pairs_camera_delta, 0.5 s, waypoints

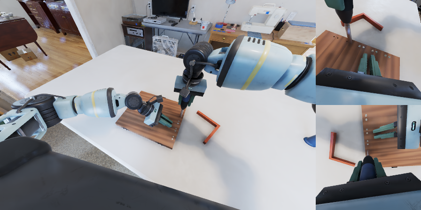R 121 -12 476, 0 64 77, -97 -19 16, 32. L 56 92 521, 77 54 35, -24 74 -62, 9. Base. Head 14 50. Camera 1254, 0 -64 -77

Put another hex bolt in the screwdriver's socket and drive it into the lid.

R: position x=-1 y=-17 z=-20 rotation rx=-0.2 ry=-0.2 rz=+0.2 grip=-32 | L: position x=-1 y=+1 z=+2 rotation rx=+0.0 ry=-0.2 rz=+0.2 grip=+1 | base forward=+0 left=+0 turn_left=+0.0 | head pan=+0.1 tilt=+0.0
